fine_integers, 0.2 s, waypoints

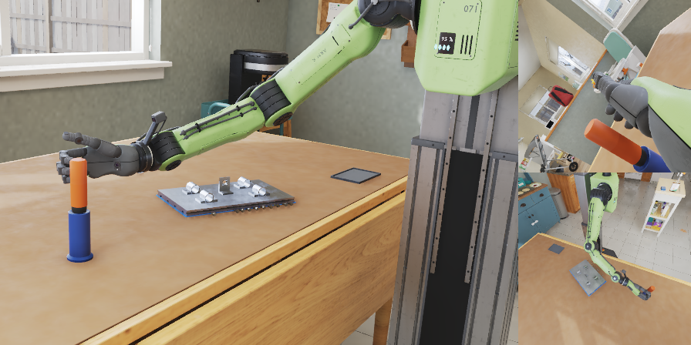R 577 -508 172, 85 52 -3, 52 -85 -4, 0, tips 64 96 80, 23 81 105, 5 84 111, -13 79 106. Base. Camera 1314 365 466, -80 -54 -25, -57 82 5
57665,-50751,17167,-19413,-5060,-18543,0,6429,9553,8014,2325,8053,10501,500,8385,11093,-1283,7854,10566,0,0,0

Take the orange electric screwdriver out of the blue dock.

57662,-50770,17110,-19422,-5065,-18540,0,6427,9555,8017,2329,8066,10505,504,8400,11097,-1280,7869,10570,-2,0,-1
